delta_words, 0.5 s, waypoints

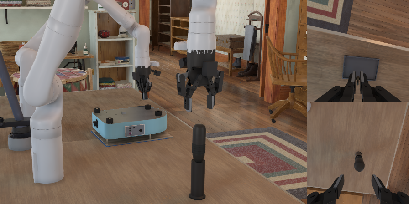R 127 287 1174, 0 100 0, 89 0 46, 62. L -41 490 2174, 6 100 -3, 52 -6 -85, 8. Camera 565, 0 24 97, 100 -1 0

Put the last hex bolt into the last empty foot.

R right 0 L right 17 up 43 near 77 tipnear 15 cw 30 tipright 5 close 3
